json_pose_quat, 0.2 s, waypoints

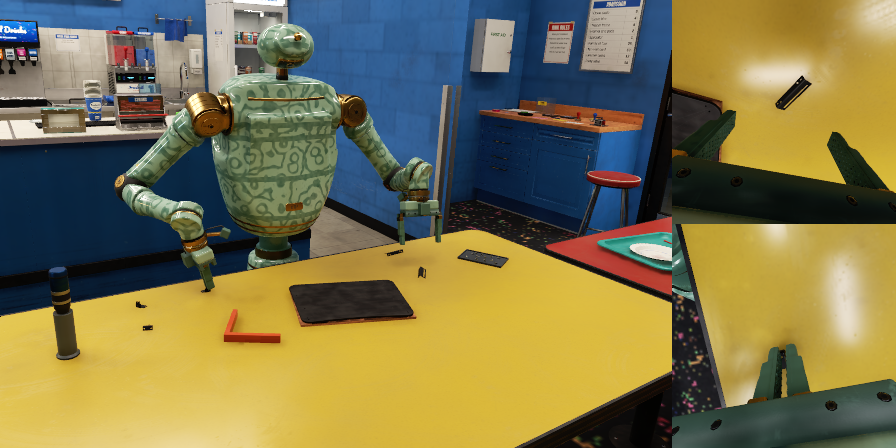R 234 -309 25, -2 26 -97, 100 4 0, 7. L 396 311 111, 25 -7 -97, 26 97 0, 110. Base. Camera 1624 -768 661, -81 51 -30, 52 85 3
{"right": {"position": [0.234, -0.309, 0.025], "rotation": [0.095, -0.686, -0.716, -0.088], "gripper": 0.007}, "left": {"position": [0.396, 0.311, 0.111], "rotation": [0.131, 0.129, 0.983, -0.018], "gripper": 0.110}, "base": [0.000, 0.000, 0.000]}

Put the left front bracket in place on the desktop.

{"right": {"position": [0.234, -0.308, 0.023], "rotation": [0.094, -0.686, -0.716, -0.088], "gripper": 0.009}}
